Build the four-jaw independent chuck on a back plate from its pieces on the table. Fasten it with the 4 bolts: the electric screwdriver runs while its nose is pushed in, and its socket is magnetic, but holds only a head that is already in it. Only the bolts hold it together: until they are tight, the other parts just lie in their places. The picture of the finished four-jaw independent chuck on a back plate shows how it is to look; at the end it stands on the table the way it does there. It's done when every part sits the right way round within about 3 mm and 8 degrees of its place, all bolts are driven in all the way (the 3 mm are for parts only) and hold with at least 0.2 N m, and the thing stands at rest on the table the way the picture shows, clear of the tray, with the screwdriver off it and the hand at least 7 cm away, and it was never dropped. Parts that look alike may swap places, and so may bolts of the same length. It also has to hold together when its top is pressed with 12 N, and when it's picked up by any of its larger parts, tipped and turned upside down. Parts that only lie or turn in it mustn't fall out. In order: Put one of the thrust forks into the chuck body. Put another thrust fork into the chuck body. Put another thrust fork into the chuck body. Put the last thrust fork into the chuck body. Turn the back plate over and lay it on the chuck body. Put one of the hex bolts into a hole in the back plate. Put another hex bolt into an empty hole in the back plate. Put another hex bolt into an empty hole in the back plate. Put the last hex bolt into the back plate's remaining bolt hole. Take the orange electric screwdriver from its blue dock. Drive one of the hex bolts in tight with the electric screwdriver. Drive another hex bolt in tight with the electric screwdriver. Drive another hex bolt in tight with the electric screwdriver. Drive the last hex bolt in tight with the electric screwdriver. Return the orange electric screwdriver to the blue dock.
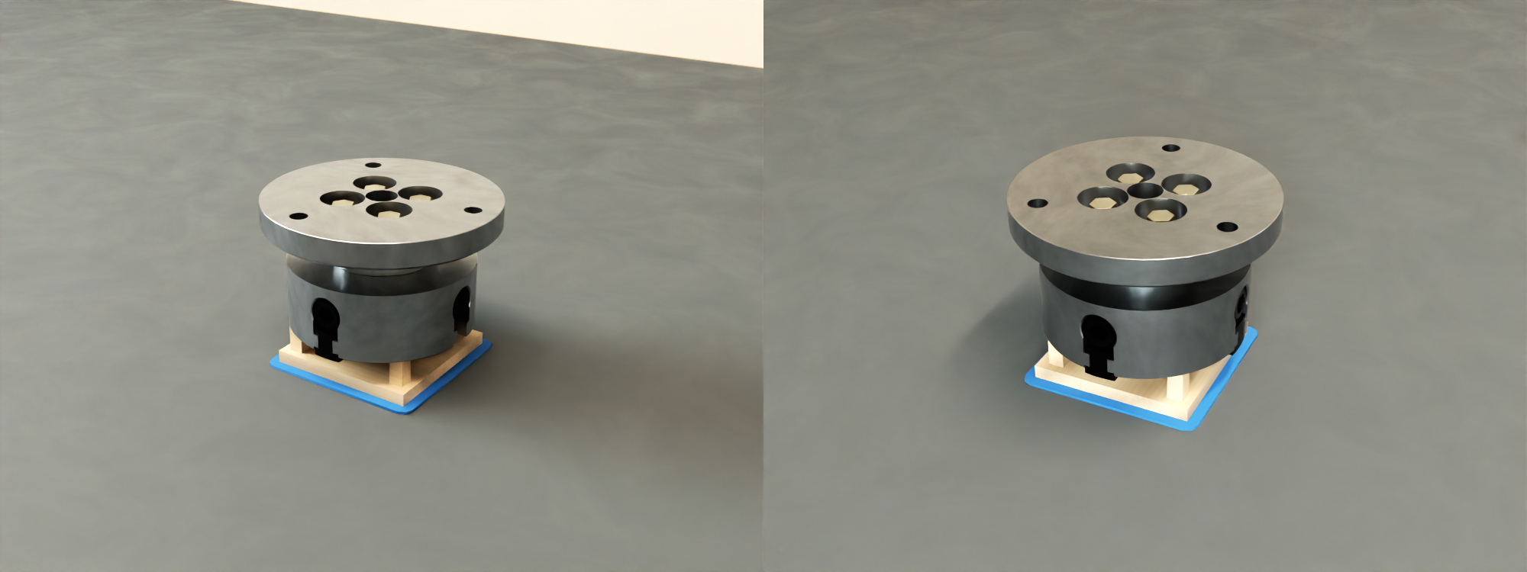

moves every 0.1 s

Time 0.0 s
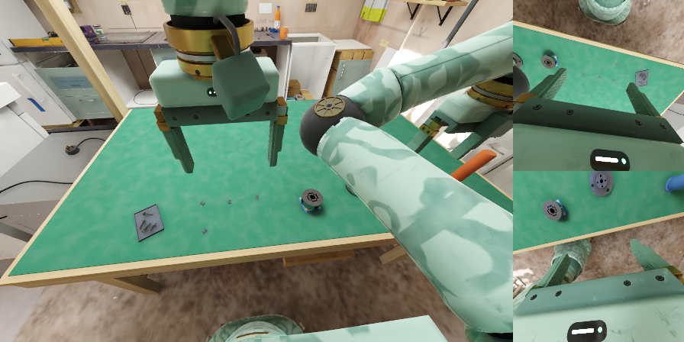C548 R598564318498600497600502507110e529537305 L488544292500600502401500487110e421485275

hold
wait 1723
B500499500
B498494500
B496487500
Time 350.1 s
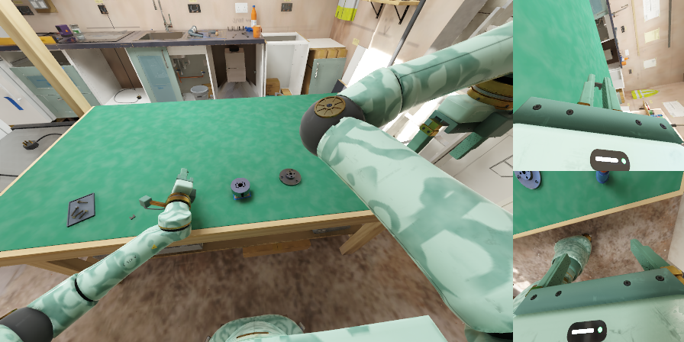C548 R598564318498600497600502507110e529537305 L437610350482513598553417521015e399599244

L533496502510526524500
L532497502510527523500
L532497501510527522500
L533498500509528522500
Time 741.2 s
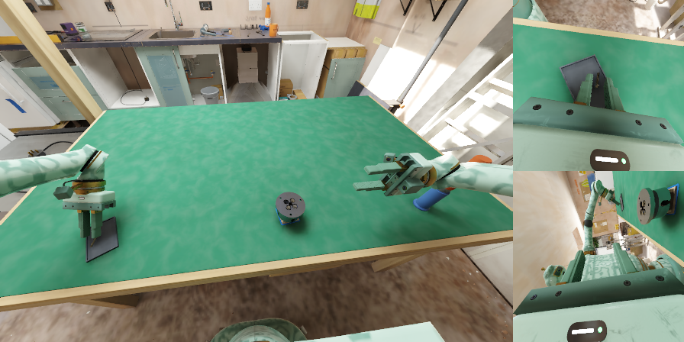C548 R562583316401497485497600494051e633538265 L377621296497572431400499503022e385546273

L499502499
L500504499
L501505499
L501505499
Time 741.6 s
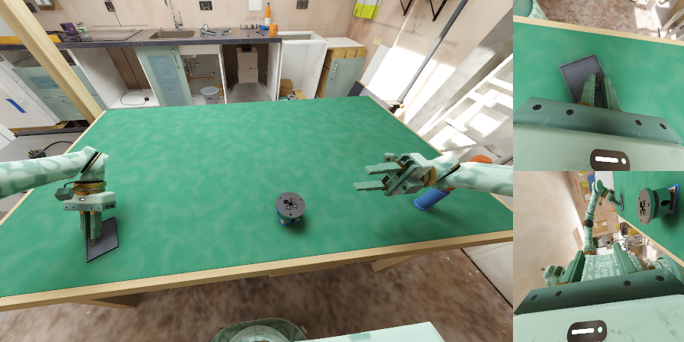C548 R562583316401497485497600494051e633538265 L377623296498572430400499502014e385547273

L501505499
L500504500
L500503501
L500503500
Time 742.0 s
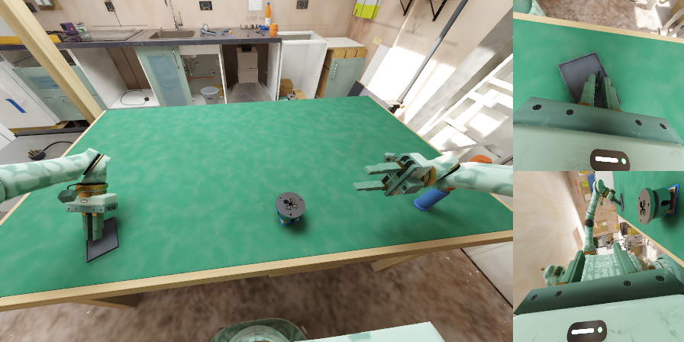C548 R562583316401497485497600494051e633538265 L377625296498572430400499502014e386549274

L501504499
L500504499
L500500500
hold
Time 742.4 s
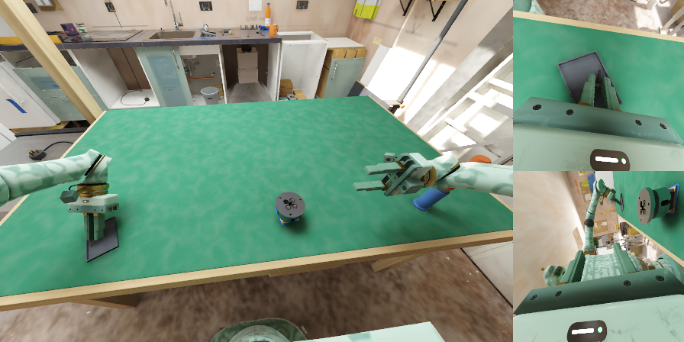C548 R562583316401497485497600494051e632538265 L377625296498572430400499502014e386549274

hold
hold
hold
L500500499
L500500499500500500486
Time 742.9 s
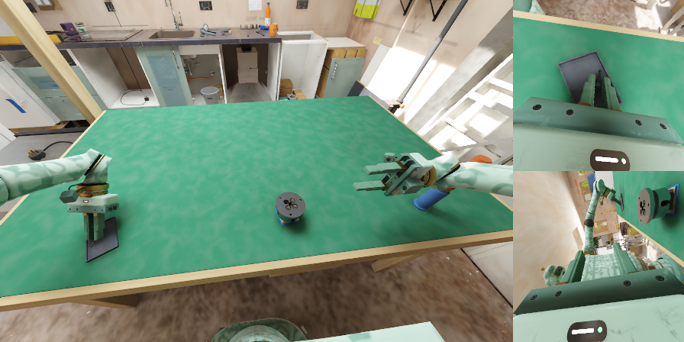C548 R562583316401497485497600494051e633538265 L377625296498572430400499502014e386549274

hold
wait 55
L500498499
L500494499
L502489500501500499500
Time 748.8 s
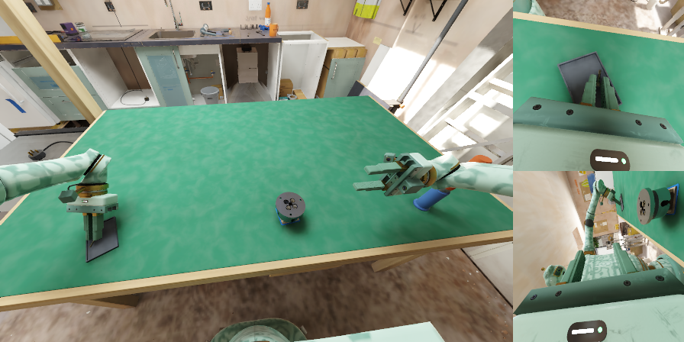C548 R562583316401497485497600494051e633538265 L378624295498572430400499502011e385548273

L508485501502502498500
L516483502504505496500
L526484503506508493500
L537487506507510490500
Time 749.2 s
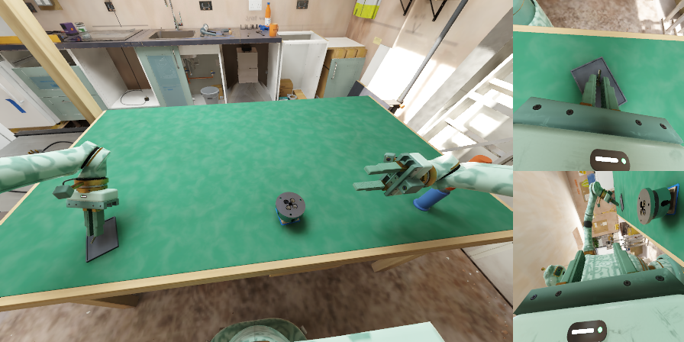C548 R562583316401497485497600494051e633538265 L384618297497576435400504509011e382543270

L546491510509512488500
L552493512511514486500
L554493512512515485500
L553492510512515485500
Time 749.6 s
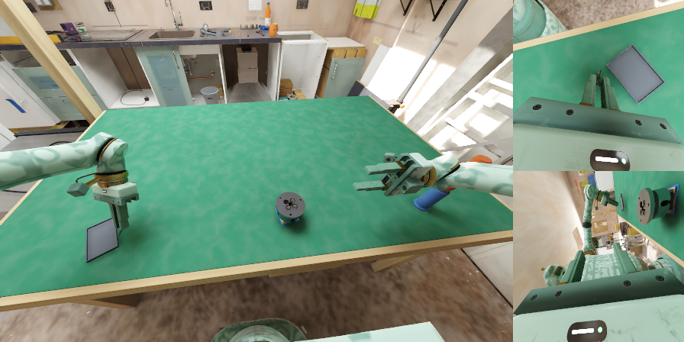C548 R562583316401497485497600494051e633538265 L404616302500585447406519530011e381542270

L553491508512515485500
L553492506511515486500
L556492507511515486500
L557492508512515485500
